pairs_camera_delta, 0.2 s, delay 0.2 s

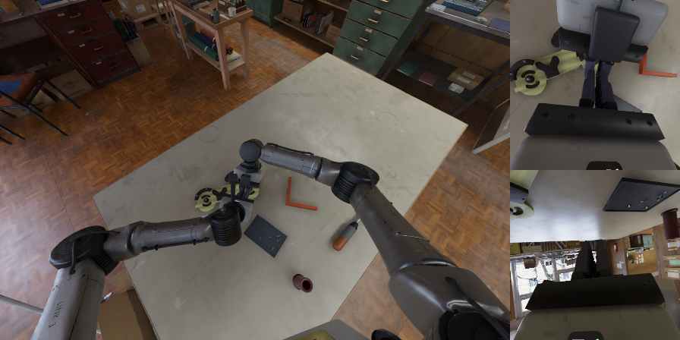R -39 94 638, -18 93 31, 97 22 -11, 9. L -44 95 603, 17 -27 95, 97 22 -11, 6. Base. Head -16 62. Camera 733, 0 -47 -88

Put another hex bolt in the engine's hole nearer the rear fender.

R: position x=+4 y=-9 z=-1 rotation rx=+0.2 ry=+0.3 rz=+0.1 grip=+8 | L: position x=+0 y=+0 z=+0 rotation rx=+0.1 ry=+0.0 rz=+0.1 grip=-6 | base forward=+0 left=+0 turn_left=+0.0
